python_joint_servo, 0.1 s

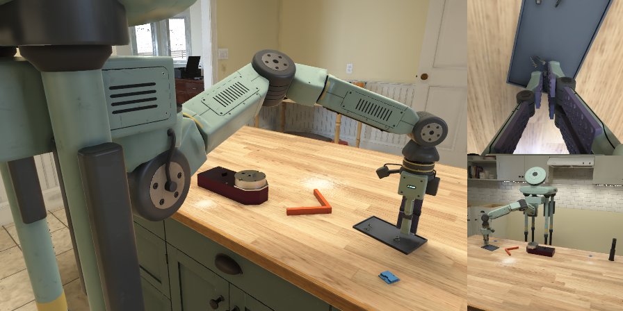R joints -9 112 119 76 60 69 -151, 786 -242 804, 0 0 -100, 100 9 0, 6. Torso joints 621. Base. Camera -3 -406 1222, 69 65 -32, 68 -73 -1
arm.servo_j([-0.161, 1.958, 2.082, 1.331, 1.042, 1.213, -2.634])
arm.gripper.move(0.006)
torso.move(0.621)
base.move(0.000, 0.000, 0.000)

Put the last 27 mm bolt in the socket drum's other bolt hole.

arm.servo_j([-0.258, 1.967, 1.971, 1.381, 1.086, 1.287, -2.418])
arm.gripper.move(0.005)
torso.move(0.620)
